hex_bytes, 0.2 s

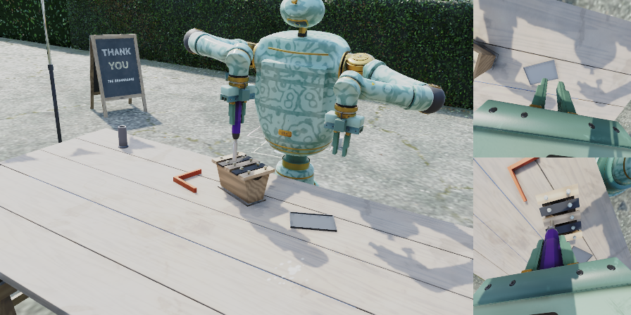R 17 403 1332, 0 100 0, 81 0 59, 28. L 347 454 1207, 1 100 0, 85 0 -53, 20. Base. Camera 692, 2 38 93, 100 -4 0

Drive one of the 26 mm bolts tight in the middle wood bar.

7EC802813800800800FFF800800800800800800D12800800800
